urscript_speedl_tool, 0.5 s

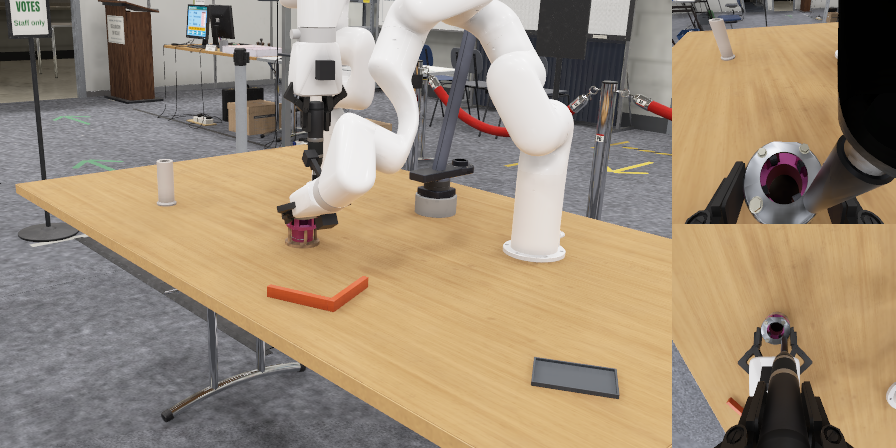R -36 245 1522, 0 100 0, 91 0 41, 32. L -55 441 1519, -36 50 79, 91 0 42, 67. Camera 510, 1 29 96, 100 -2 0

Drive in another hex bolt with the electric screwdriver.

speedl(in_tool([-0.002, 0.000, 0.002, 0.00, 0.00, 0.00]), a=5) # right
rq_move(255) # right
speedl(in_tool([0.000, 0.000, 0.000, 0.00, 0.00, 0.00]), a=5) # left
rq_move(112) # left
